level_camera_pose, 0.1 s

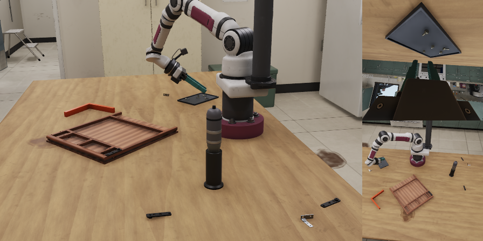R 80 448 1684, 81 59 -1, 1 1 100, 24. Camera 1254, -1 33 95, 100 2 0
R520612671581559499501501600024

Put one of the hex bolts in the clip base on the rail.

R521615671581559496505500600024
